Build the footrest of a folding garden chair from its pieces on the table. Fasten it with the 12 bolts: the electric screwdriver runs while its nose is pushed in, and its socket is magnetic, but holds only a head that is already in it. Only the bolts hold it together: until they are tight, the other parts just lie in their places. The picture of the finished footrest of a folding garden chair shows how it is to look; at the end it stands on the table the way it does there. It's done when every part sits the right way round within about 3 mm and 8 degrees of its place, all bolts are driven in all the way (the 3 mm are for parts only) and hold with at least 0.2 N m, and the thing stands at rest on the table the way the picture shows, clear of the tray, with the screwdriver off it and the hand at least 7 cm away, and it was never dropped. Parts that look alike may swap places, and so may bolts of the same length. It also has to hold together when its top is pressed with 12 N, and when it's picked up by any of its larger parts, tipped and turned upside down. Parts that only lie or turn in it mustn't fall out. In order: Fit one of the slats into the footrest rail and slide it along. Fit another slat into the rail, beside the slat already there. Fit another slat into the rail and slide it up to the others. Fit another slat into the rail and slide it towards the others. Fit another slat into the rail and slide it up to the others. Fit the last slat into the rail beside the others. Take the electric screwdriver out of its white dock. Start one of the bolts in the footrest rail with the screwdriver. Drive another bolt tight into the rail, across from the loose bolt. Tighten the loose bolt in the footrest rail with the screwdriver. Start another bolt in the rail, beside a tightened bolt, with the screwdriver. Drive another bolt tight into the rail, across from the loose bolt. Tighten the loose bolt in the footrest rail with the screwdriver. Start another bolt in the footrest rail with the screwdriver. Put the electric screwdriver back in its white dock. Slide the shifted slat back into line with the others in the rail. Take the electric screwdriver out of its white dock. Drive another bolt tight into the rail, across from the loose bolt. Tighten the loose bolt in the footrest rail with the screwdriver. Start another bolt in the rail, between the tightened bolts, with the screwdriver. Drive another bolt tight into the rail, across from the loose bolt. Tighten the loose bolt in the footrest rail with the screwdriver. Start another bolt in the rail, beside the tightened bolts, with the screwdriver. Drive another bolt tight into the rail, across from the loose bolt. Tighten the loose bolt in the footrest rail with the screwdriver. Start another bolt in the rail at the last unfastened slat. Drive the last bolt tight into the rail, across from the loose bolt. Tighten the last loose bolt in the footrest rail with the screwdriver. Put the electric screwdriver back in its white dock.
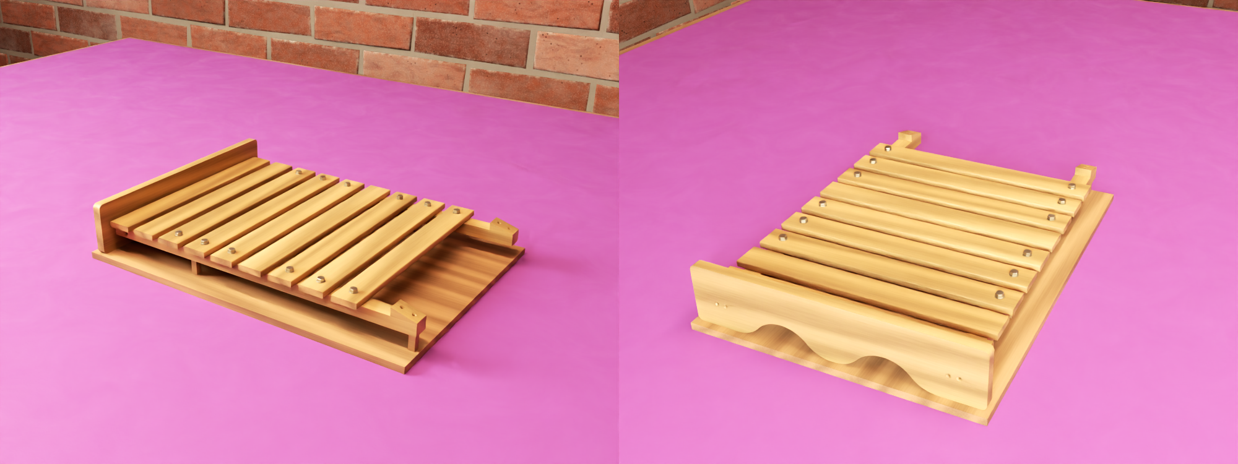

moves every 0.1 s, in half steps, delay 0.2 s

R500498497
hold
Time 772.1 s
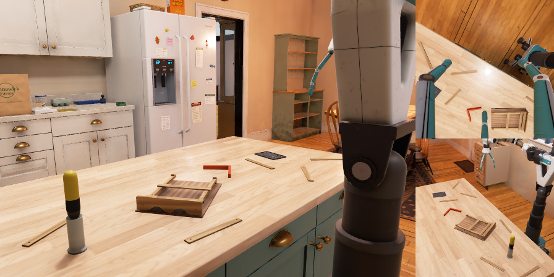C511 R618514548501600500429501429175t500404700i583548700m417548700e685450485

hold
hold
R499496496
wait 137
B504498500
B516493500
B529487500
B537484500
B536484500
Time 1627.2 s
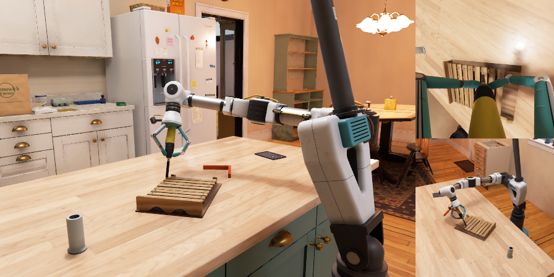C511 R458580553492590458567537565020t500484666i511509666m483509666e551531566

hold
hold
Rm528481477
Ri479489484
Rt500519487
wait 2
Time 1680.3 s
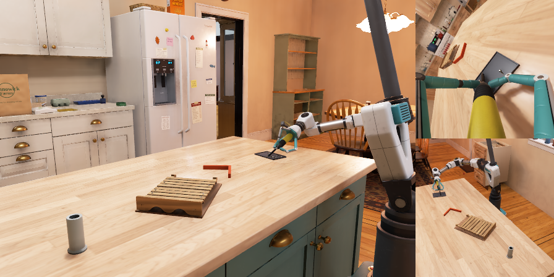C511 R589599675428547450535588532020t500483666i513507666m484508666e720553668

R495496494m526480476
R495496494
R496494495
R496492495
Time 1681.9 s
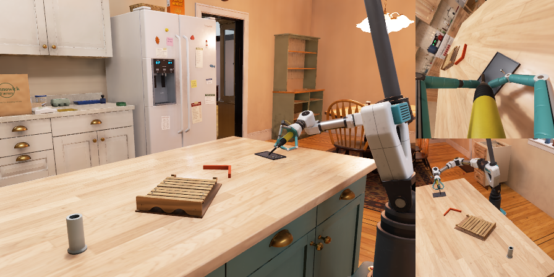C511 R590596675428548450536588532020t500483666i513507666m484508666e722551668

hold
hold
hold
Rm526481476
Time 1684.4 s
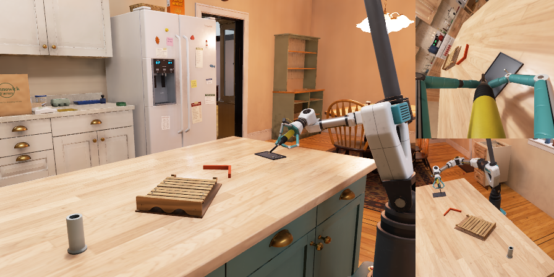C511 R591592674428548450536588532020t500483666i513507666m484508666e723550668

R500448497
R502466499
hold
R500490497
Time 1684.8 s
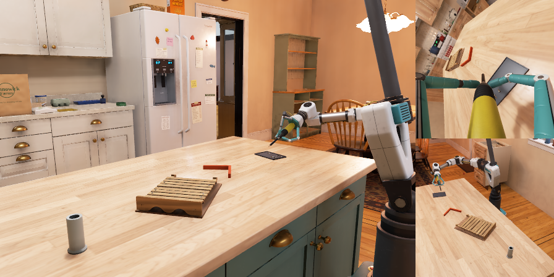C511 R591583674428548450536588532020t500483666i513507666m484508666e723547668

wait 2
Ri483489487
hold
Rm527480476 B499506500
B496517500
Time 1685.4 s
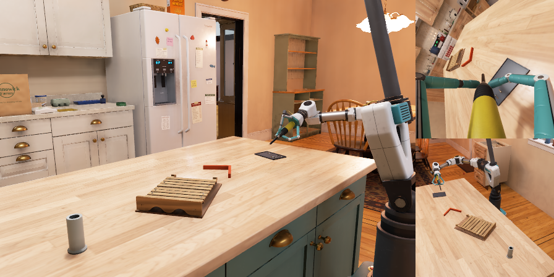C511 R591582674428548450536588532020t500483666i513507666m484508666e723546668

B493530500
B490542500
B487552500
B486558500
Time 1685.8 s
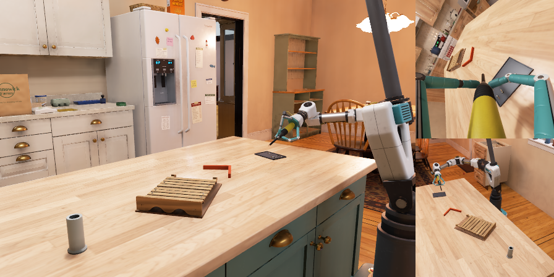C511 R588582668427547450535588531020t500483666i513507666m484508666e717546659

B485560500
B485559500
B485556500
B486553500
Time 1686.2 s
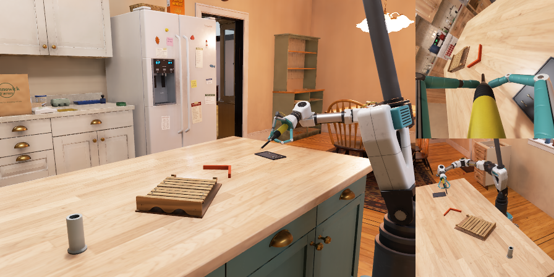C511 R571581642428549450536587532020t500483666i513507666m484508666e704546635

B488548500
B491540501
B494529501
B496515500
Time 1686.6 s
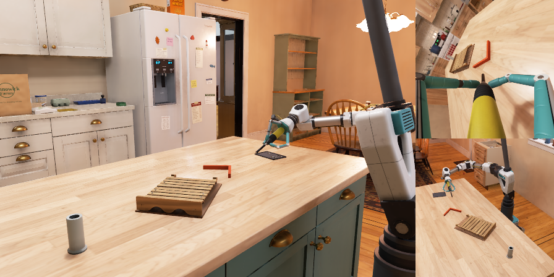C511 R563582625427547450536588531020t500483666i513507666m484508666e694546617

hold
hold
hold
R502496499
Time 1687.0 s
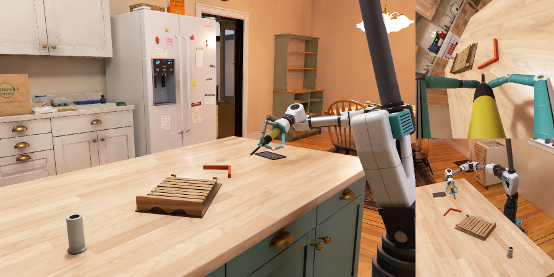C511 R558581617428548450536587533020t500483666i513507666m484508666e692546613

hold
hold
hold
hold
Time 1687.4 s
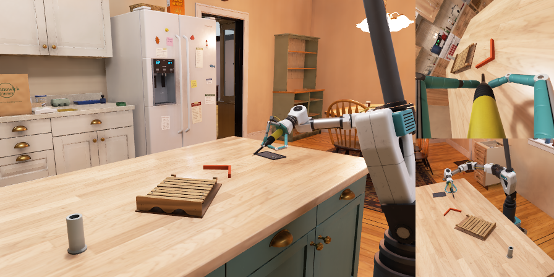C511 R561582621427547450536588531020t500483666i513507666m484508666e693546614

hold
hold
hold
hold
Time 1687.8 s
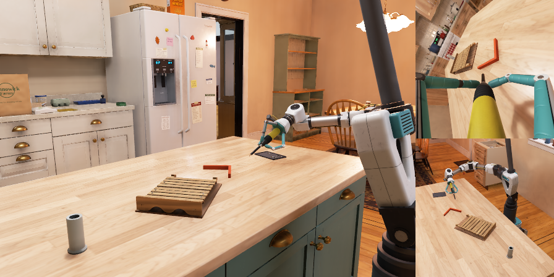C511 R559581619428548450536588532020t500483666i513507666m484508666e693546613

R493492488 B500500500
hold
hold
hold
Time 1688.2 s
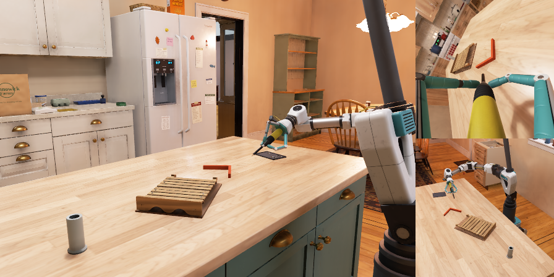C511 R561582620428547450536588531020t500483666i513507666m484508666e693546614

hold
hold
hold
hold
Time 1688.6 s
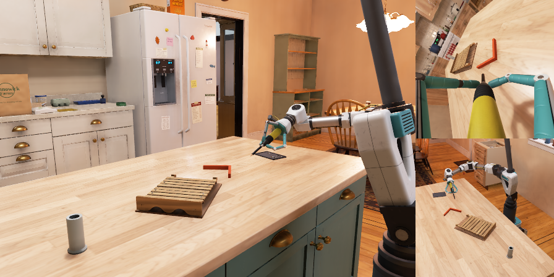C511 R560582620428548450536588532020t500483666i513507666m484508666e693546614

hold
hold
hold
hold
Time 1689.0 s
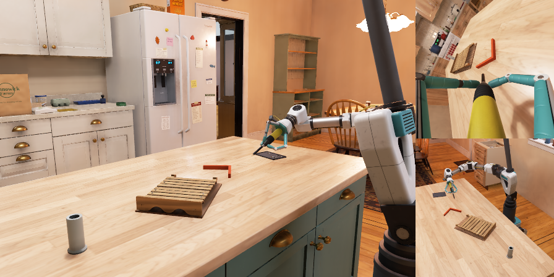C511 R561582620428548450536588532020t500483666i513507666m484508666e693546614

hold
hold
hold
hold
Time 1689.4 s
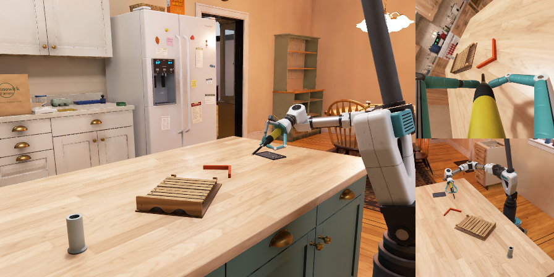C511 R560582620428548450536588532020t500483666i513507666m484508666e693546614

hold
hold
hold
hold
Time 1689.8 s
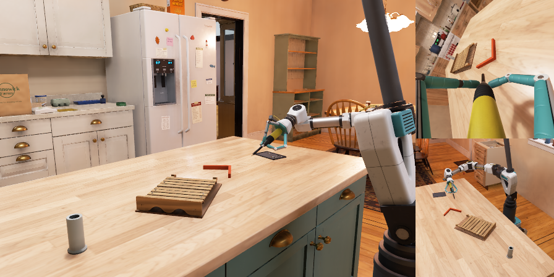C511 R560582620428548450536588532020t500483666i513507666m484508666e693546614

hold
hold
hold
hold
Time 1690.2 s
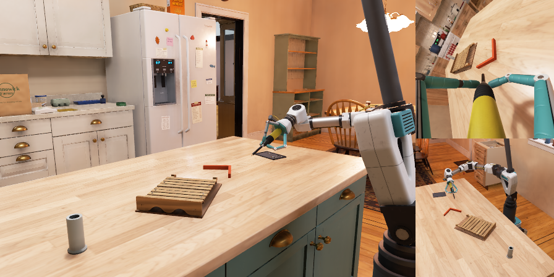C511 R560582620428548450536588532020t500483666i513507666m484508666e693546614

hold
hold
hold
hold
hold
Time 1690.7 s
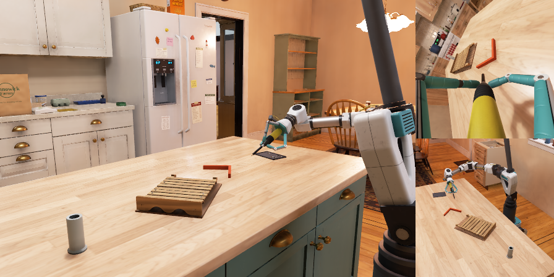C511 R560582620428548450536588532020t500483666i513507666m484508666e693546614

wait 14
Ri482490487
hold
Rm526480476
hold
hold
